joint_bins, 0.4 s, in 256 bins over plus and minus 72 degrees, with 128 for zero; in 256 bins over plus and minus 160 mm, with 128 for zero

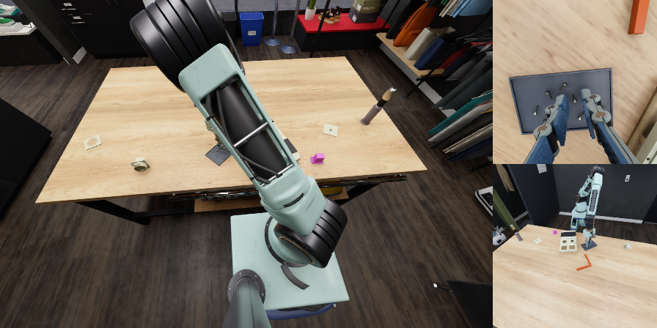R joints -46 44 -29 105 31 40 124, 475 195 794, -1 0 -100, 82 -58 -1, 21. Torso joints 309. Base. Camera -14 129 1428, 50 -5 -87, -9 -100 0

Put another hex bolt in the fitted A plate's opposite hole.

128 128 129 129 128 126 126 19 128 128 128 128
